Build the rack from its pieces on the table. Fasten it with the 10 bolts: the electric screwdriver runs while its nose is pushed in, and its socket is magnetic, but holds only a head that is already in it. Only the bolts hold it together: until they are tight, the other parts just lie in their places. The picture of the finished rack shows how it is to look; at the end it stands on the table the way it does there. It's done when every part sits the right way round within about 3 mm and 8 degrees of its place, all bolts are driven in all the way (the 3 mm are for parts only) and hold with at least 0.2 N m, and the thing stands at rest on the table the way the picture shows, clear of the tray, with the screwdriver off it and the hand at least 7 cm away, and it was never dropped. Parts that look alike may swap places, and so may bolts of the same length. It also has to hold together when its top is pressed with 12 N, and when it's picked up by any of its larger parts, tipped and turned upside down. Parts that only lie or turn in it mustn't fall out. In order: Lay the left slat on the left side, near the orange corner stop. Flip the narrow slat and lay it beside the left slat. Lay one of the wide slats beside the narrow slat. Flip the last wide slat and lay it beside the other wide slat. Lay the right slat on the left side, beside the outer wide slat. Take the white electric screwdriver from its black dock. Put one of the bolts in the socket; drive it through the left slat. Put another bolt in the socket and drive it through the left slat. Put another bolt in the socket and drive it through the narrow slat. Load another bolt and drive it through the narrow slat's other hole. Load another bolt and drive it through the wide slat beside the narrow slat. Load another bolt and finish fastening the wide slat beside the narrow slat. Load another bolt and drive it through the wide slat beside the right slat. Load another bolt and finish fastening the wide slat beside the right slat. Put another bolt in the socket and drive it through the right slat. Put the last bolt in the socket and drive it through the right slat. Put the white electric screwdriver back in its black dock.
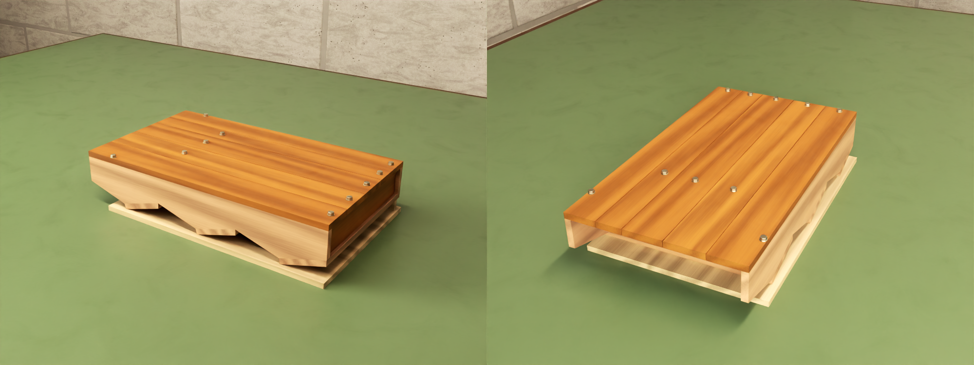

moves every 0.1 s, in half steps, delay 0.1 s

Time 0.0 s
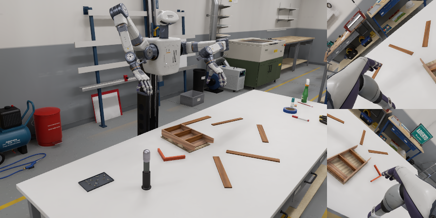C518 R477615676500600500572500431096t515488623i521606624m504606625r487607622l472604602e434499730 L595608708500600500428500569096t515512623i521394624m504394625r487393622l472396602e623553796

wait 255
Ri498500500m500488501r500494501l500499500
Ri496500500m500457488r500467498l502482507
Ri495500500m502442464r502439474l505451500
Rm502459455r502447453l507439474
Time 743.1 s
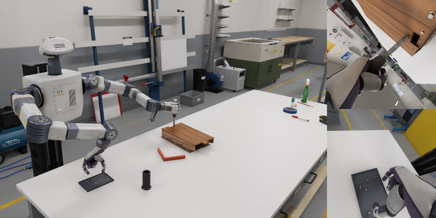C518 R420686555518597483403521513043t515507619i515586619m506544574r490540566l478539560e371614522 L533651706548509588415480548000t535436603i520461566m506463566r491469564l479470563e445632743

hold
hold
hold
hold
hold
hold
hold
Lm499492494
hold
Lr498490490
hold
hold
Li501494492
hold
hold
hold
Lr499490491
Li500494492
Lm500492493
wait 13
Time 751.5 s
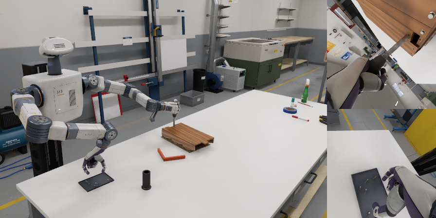C518 R420686555518597483403521513043t515507619i515586619m506544574r490540566l478539560e371614522 L533651706548509588415480548000t535436603i520461566m505463567r491469564l479470563e445632743

hold
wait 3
L499498502
L497496505
L495496506m500493493
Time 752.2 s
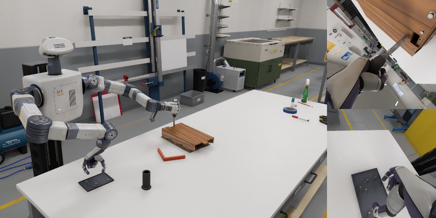C518 R420686555518597483403521513043t515507619i515586619m506544574r490540566l478539560e371614522 L533651707548509588415480548000t535436603i520461566m505463567r491469564l479470563e445632744

L493494506
L493496506r499490491
L495494506
L495498504
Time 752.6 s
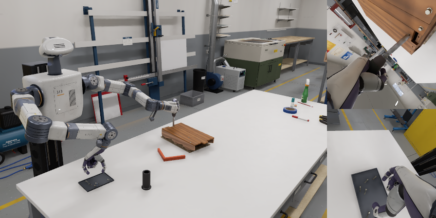C518 R420686555518597483403521513043t515507619i515586619m506544574r490540566l478539560e371614522 L532651708548508588415481548000t535436603i520461566m506463566r491469564l479470563e445631745

L495496506
L495498506
L495494506
L495494506
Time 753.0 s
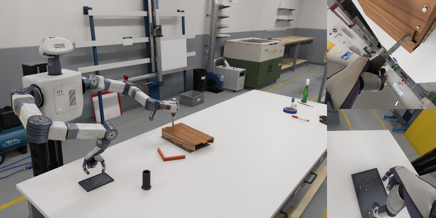C518 R420686555518597483403521513043t515507619i515586619m506544574r490540566l478539560e371614522 L532650709548509588415480548000t535436603i520461566m506463566r491469564l479470563e444629746

L495494506
hold
L495498504
L495498506
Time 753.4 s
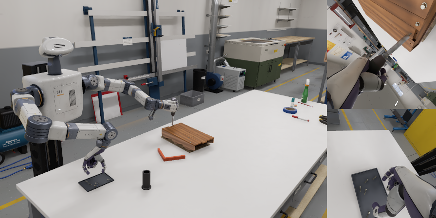C518 R420686555518597483403521513043t515507619i515586619m506544574r490540566l478539560e371614522 L531650710548509588415481548000t535436603i520461566m506463566r491469564l479470563e444628747

L495498506m499492494r498490491
L495498506i500494493
L495498504
L495498504
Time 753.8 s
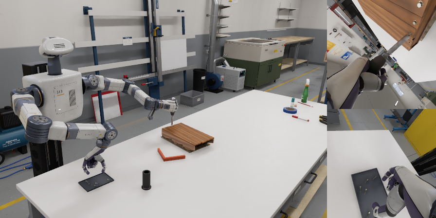C518 R420686555518597483403521513043t515507619i515586619m506544574r490540566l478539560e371614522 L530650711548508588415481548000t535436603i520461566m505463567r491469564l478470563e443626748

L497500503
Li500494492
hold
L498498501
hold
Lm500492493
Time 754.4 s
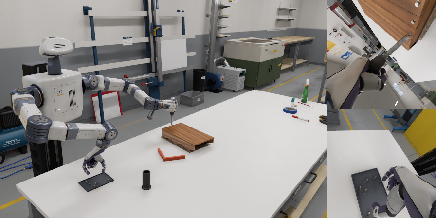C518 R421686555518597483403521513043t515507619i515586619m506544574r490540566l478539560e371614522 L530650711548509588415481548000t535436603i520461566m505463567r491469564l478470563e443625749

hold
hold
hold
hold
hold
hold
hold
hold
hold
hold
hold
hold
hold
hold
hold
Lr499489491
hold
hold
Ll499489484
Li501495491r499490491
hold
hold
hold
hold
hold
Li500494492
hold
Lr498490491
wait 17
Li500494492
hold
hold
Ll499488485
Lr499490490
hold
hold
hold
hold
hold
hold
hold
hold
hold
Lr499490491
hold
hold
hold
Lm500492494
hold
hold
hold
Lr498490491
hold
hold
L500500500
L501502502
hold
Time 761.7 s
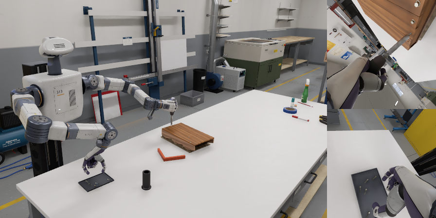C518 R420686555518597483403521513043t515507619i515586619m506544574r490540566l478539560e371614522 L530650711547509588415481548000t535436603i520461566m506463567r491469564l479470563e443625749

L498502501
L498502501
L498504501
L500502500
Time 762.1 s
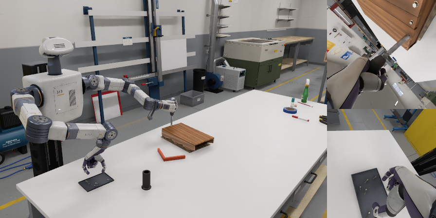C518 R420686555518597483403521513043t515507619i515586619m506544574r490540566l478539560e371614522 L529651712547509588415481548000t535436603i520461566m506463567r491469564l479470563e443625749

hold
Lm499493493
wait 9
Lr499489491
hold
hold
Lm500492494
hold
hold
hold
Lr499490491
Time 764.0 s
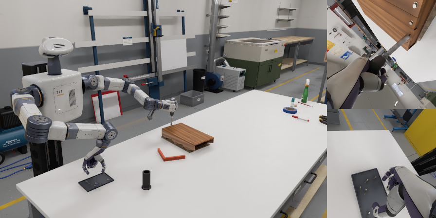C518 R420686555518597483403521513043t515507619i515586619m506544574r490540566l478539560e371614522 L529651712547509588415481548000t535436603i520461566m506463567r491469564l478470563e443625749

hold
hold
hold
hold
hold
hold
hold
hold
hold
hold
Lm500493493
Lr498490490
hold
hold
Li501494493
hold
hold
hold
hold
Li500494492
hold
hold
Lm500492494
hold
hold
hold
Lr499490491
hold
hold
hold
hold
hold
Lm499493493
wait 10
Lm500492494
hold
hold
hold
hold
hold
hold
hold
Li500494491
L498500499
L495500497
hold
L499500498
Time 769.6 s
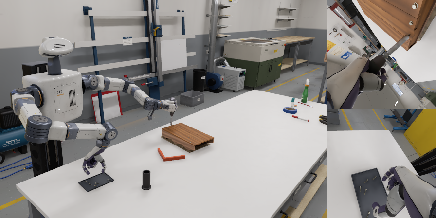C518 R420686555518597483403521513043t515507619i515586619m506544574r490540566l478539560e371614522 L529651711547509588415481548000t535436603i520461566m505463567r491469564l479470563e443625749

L505500503m500493493
L510500505
L510500505l499489484
L505500503
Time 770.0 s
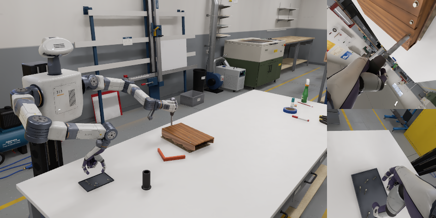C518 R420686555518597483403521513043t515507619i515586619m506544574r490540566l478539560e371614522 L530651712547509588415480548000t535436603i520461566m506463566r491469564l478470563e443625749

L495500497
L490500493
L491500492
hold
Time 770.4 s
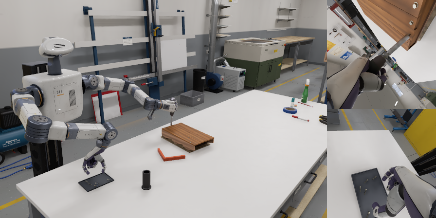C518 R420686555518597483403521513043t515507619i515586619m506544574r490540566l478539560e371614522 L529651711548509588415481548000t535436603i520461566m506463566r491469564l478471563e443625749

L504500501
L510500505
L510500505m499492494
L504500501
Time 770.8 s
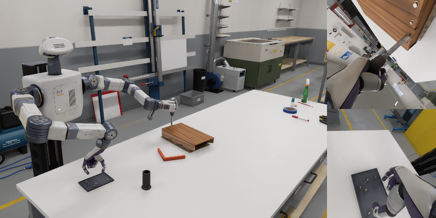C518 R420686555518597483403521513043t515507619i515586619m506544574r490540566l478539560e371614522 L530651712547509588415480548000t535436603i520461566m506463566r491469564l478471563e443625748

L496500495i501494492
L491500492l500488485
L493500492
L499500496i500494492
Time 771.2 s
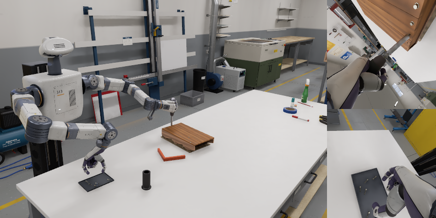C518 R420686555518597483403521513043t515507619i515586619m506544574r490540566l478539560e371614522 L529651711548509588415480548000t535436603i521461566m505463567r491469564l479470563e443626748

L507500502
L510498505
L504498505
L495498506l499489485
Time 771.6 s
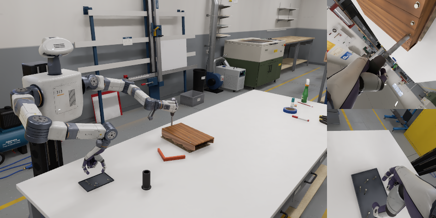C518 R420686555518597483403521513043t515507619i515586619m506544574r490540566l478539560e371614522 L530651711548509587415480548000t535436603i520461566m505463567r491469564l479470563e443626748

L495498504m500492494
hold
L500500500
hold
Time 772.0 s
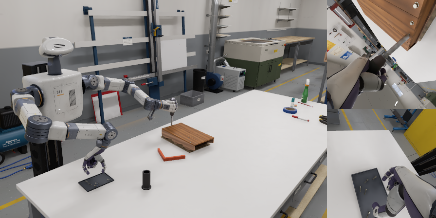C518 R420686555518597483403521513043t515507619i515586619m506544574r490540566l478539560e371614522 L530651712547509588415481548000t535436603i520461566m505463567r491469564l479470563e443625749

hold
Ll499489485
hold
hold
hold
Lm500493493
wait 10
Lr498489491
Lm499492494
hold
hold
hold
Ll499489485
hold
hold
hold
hold
hold
Lm500492493r499490491
hold
hold
hold
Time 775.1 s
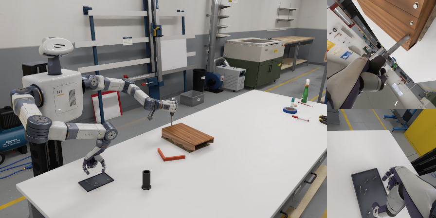C518 R420686555518597483403521513043t515507619i515586619m506544574r490540566l478539560e371614522 L530651711547509588415481548000t535436603i520461566m505463567r491469564l478470563e443625748

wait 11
Lr498490490
hold
hold
hold
hold
hold
Lr499490491
hold
hold
hold
hold
hold
L500500500
L499502498
L499506498
L500510500502500499500
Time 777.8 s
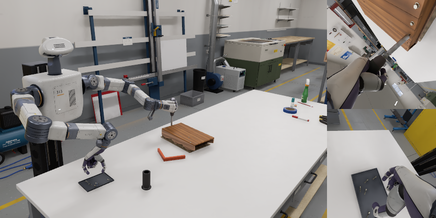C518 R420686555518597483403521513043t515507619i515586619m506544574r490540566l478539560e371614522 L530651711547509588415481548000t535436603i520461566m505463567r491469564l478470563e443626748

L500514500
L502514499
hold
hold
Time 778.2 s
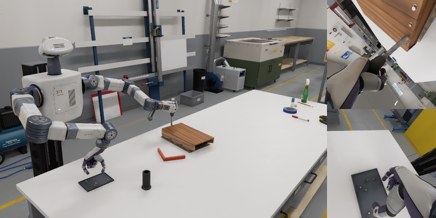C518 R420686555518597483403521513043t515507619i515586619m506544574r490540566l478539560e371614522 L530652711547509588414481548000t535436603i520461566m505463567r491469564l478470563e443626748

hold
L500510500504500499500
Ll500489484
Li500494493
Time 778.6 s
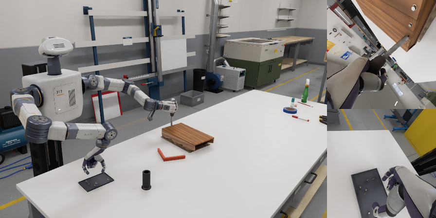C518 R420686555518597483403521513043t515507619i515586619m506544574r490540566l478539560e371614522 L530652711548509588415481548000t535436603i520461566m505463567r491469564l478470563e443626748

L502510499
hold
L502510499
hold
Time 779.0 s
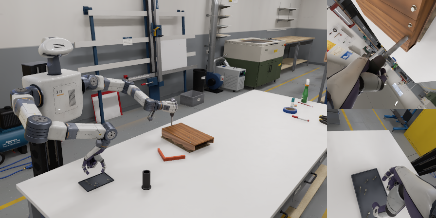C518 R420686555518597483403521513043t515507619i515586619m506544574r490540566l478539560e371614522 L530652711548509588415481548000t535436603i520461566m505463567r491469564l479470563e443627748

L502510501
hold
L501510502
hold
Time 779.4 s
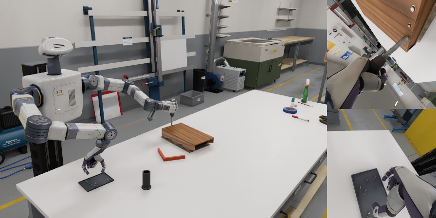C518 R420686555518597483403521513043t515507619i515586619m506544574r490540566l478539560e371614522 L530652711548509587415481548000t535436603i520461566m505463567r491469564l479470563e443627748

Ll499489485
L502510499i500494492
hold
hold
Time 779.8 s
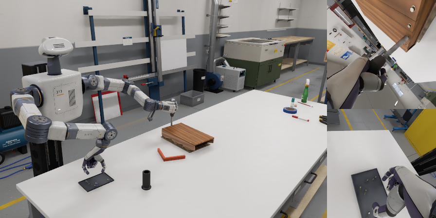C518 R420686555518597483403521513043t515507619i515586619m506544574r490540566l478539560e371614522 L530652711548509588415481548000t535436603i520461566m505463567r491469564l478470563e443627748

L502510499
hold
L501510502
hold
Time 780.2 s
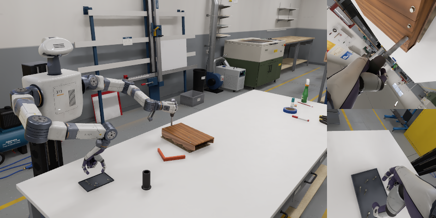C518 R420686555518597483403521513043t515507619i515586619m506544574r490540566l478539560e371614522 L530652711548509588415481548000t535436603i520461566m505463567r491469564l478470563e443627748

L501510502
hold
L500510500i501494492
hold
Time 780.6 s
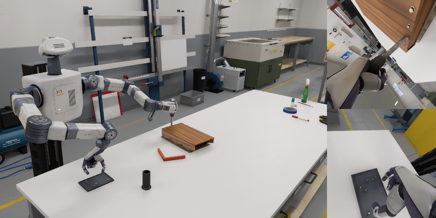C518 R420686555518597483403521513043t515507619i515586619m506544574r490540566l478539560e371614522 L530653711548509588415481548000t535436603i520461566m505463567r491469564l478470563e443627748

hold
hold
L500510500m500492494
hold
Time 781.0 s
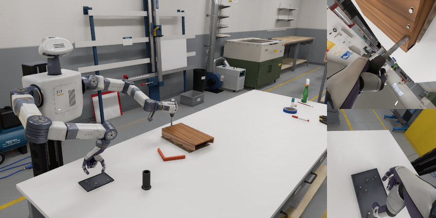C518 R420686555518597483403521513043t515507619i515586619m506544574r490540566l478539560e371614522 L530653711548509588415481548000t535436603i520461566m505463567r491469564l478470563e443627748

hold
hold
L501510502i500494492
hold
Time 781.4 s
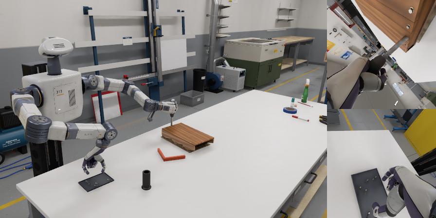C518 R420686555518597483403521513043t515507619i515586619m506544574r490540566l478539560e371614522 L530653711547509588414481548000t535436603i520461566m506463567r491469564l478470563e443627748

L502510501
hold
hold
hold
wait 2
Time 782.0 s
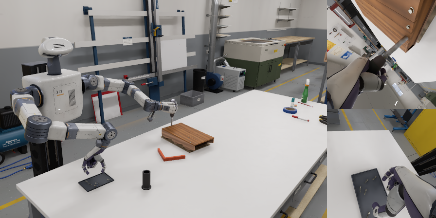C518 R420686555518597483403521513043t515507619i515586619m506544574r490540566l478539560e371614522 L530653711548509588415481548000t535436603i520461566m506463567r491469564l478470563e443627748

hold
hold
Lm500493493r499489491
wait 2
L498506501502494499500
L496500501502490501500
L496496501501492502500
L498492501
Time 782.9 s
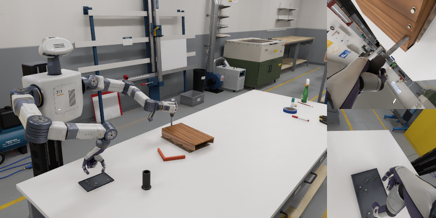C518 R420686555518597483403521513043t515507619i515586619m506544574r490540566l478539560e371614522 L529652712544509589413481545000t535436603i520461566m506463566r491469564l478470563e443628747

L498492501
L498490501
L498488501m499492494
L498488501
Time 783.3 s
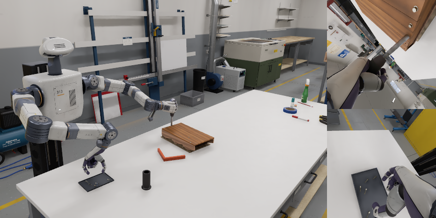C518 R421686555518597483403521513043t515507619i515586619m506544574r490540566l478539560e371614522 L529652712543509590413480544000t535436603i520461566m506463566r491469564l479470563e443629747

Lr498490491
hold
hold
hold
